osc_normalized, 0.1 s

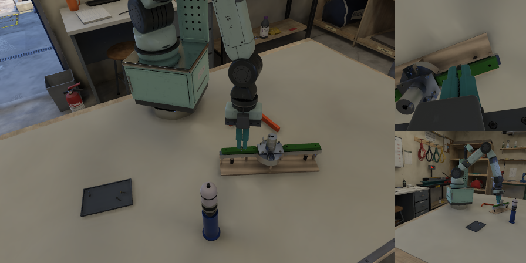R 256 335 115, 15 4 -99, 15 -99 -1, 6. Camera 798 422 670, -68 -28 -68, -32 94 -7

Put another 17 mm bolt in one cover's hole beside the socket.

[-0.067, 0.043, -0.004, 0.015, -0.047, 0.080, 1.00]
